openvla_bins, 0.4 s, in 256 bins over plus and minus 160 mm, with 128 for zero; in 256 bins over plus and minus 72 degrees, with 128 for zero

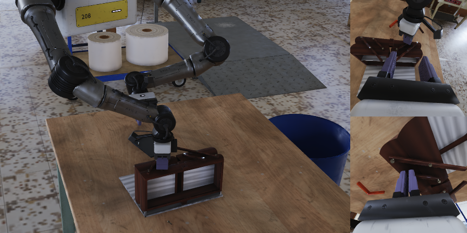R -43 162 1830, -2 89 46, -1 -46 89, 6. L -95 7 1925, 30 74 -61, -94 14 -31, 54. Base. Camera 1174, 2 -89 -46

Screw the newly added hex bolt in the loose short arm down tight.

128 128 128 126 209 171 0 128 128 128 128 128 128 147 128 128 128
